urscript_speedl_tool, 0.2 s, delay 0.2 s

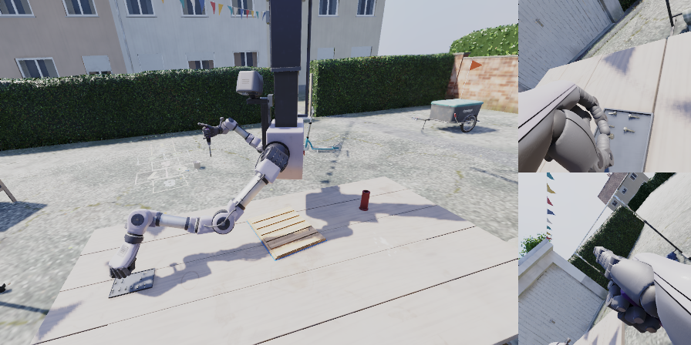R -377 387 1554, 1 -2 -100, -100 -4 -1, 0, tips 65 96 80, 21 36 68, 5 32 63, -11 31 62, -28 43 72. L -534 695 651, 0 100 0, 48 0 88, 0, tips 16 -41 107, 21 -52 109, 5 -44 67, -12 -41 59, -27 -39 54. Base. Camera 734, -2 41 91, 100 5 0

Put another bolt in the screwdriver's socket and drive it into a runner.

speedl(in_tool([0.002, 0.005, 0.027, 0.02, -0.01, 0.00]), a=5) # right
rq_move(255) # right
set_thumb([0.000, 0.000, 0.000]) # right
set_index([0.000, 0.000, 0.000]) # right
set_middle([0.000, 0.000, 0.000]) # right
set_ring([0.000, 0.000, 0.000]) # right
set_little([0.000, 0.000, 0.000]) # right
speedl(in_tool([0.029, 0.043, -0.005, -0.10, 0.09, 0.10]), a=5) # left
rq_move(254) # left
set_thumb([0.000, 0.000, 0.000]) # left
set_index([0.000, 0.000, 0.000]) # left
set_middle([0.000, 0.000, 0.000]) # left
set_ring([0.000, 0.000, 0.000]) # left
set_little([0.000, 0.000, 0.000]) # left
set_base([0.000, 0.000, 0.00])
